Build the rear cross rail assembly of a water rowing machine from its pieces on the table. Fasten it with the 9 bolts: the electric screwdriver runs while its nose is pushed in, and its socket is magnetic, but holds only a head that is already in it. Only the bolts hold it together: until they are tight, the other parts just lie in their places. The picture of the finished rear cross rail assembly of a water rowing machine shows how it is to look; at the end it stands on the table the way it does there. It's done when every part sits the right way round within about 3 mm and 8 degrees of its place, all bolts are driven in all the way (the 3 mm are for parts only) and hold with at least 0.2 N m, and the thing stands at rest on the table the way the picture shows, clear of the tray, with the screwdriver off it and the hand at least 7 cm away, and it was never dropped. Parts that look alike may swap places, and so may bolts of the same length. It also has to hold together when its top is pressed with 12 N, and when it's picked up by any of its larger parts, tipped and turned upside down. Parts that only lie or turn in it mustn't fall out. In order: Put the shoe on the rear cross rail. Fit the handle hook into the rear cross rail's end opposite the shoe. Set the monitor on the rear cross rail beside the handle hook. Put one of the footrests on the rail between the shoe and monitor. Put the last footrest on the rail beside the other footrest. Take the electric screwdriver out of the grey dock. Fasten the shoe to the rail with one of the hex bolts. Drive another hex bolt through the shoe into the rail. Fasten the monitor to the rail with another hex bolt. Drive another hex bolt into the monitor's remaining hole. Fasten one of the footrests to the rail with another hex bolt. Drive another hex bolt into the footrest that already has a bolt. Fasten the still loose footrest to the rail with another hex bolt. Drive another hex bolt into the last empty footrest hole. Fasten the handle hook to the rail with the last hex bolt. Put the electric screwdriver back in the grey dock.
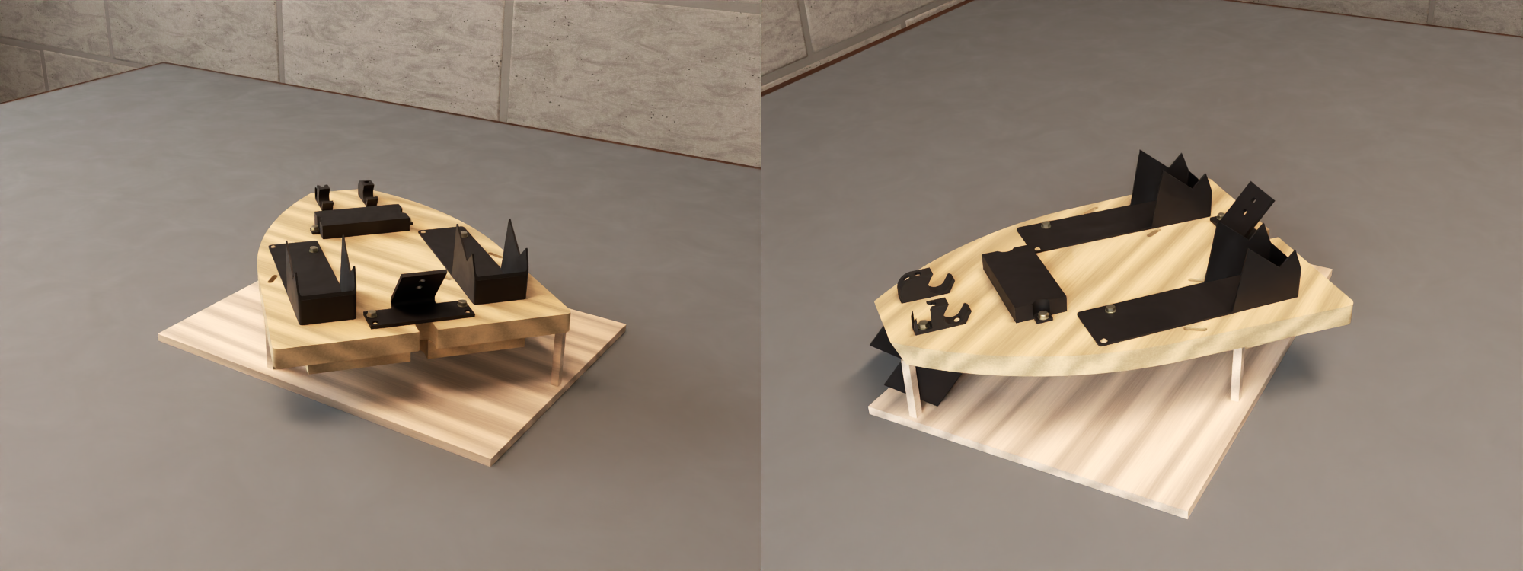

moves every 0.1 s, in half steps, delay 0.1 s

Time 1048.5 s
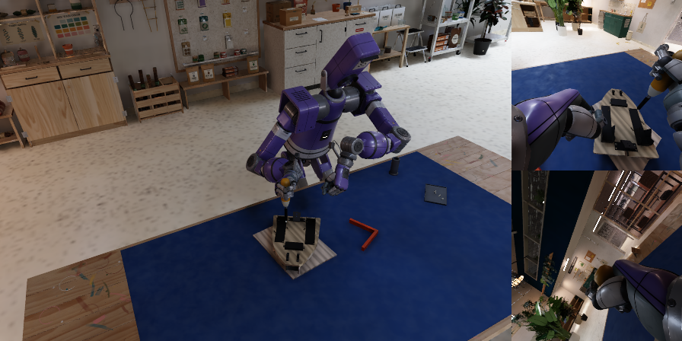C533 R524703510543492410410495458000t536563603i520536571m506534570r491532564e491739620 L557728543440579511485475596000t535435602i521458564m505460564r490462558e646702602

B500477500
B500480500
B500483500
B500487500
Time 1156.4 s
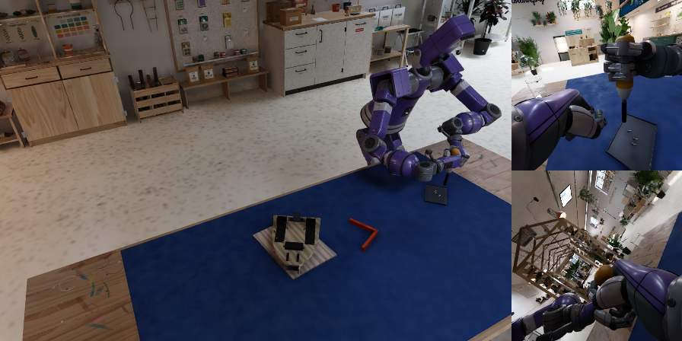C533 R717723613541494591591498459000t536563603i519536570m505535569r491532563e635732641 L724753617465589471453510587000t535435602i521458564m505460564r490462558e796719690

hold
hold
Rm500510492
Ri502508487
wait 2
Rm501510491
Ri501508487 L500508500
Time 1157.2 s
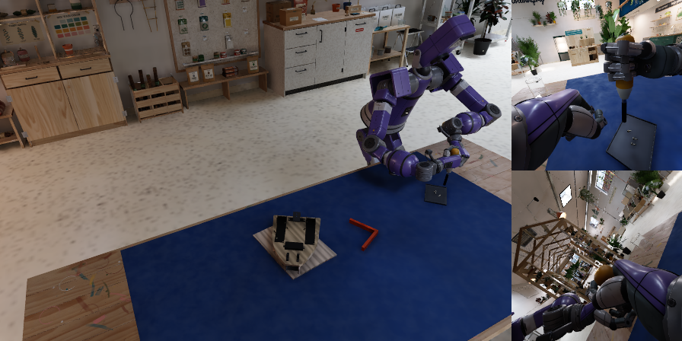C533 R717723613541494591591498459000t536563603i520536570m505535569r491532563e635732641 L724753617465589470453510587000t535435602i521458564m505460564r490462558e795719690

L500522500
L500538500
L502550501
Rm500510492 L501552503e496518513
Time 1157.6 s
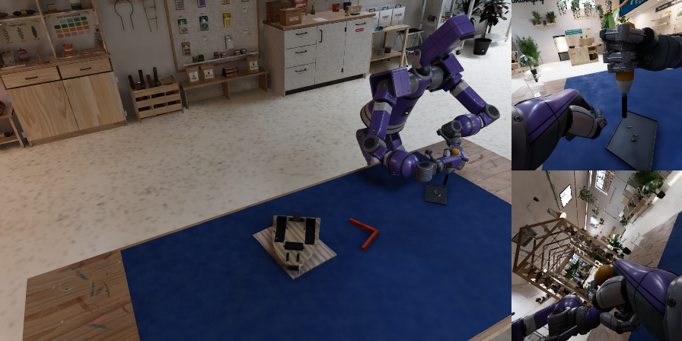C533 R717723613541494591591498459000t536563603i520536570m506534569r491532563e635732641 L724758617465589471453510587000t535435602i521458564m505460564r490462558e795720692

L501542503
L500526500
Rr500509490
hold
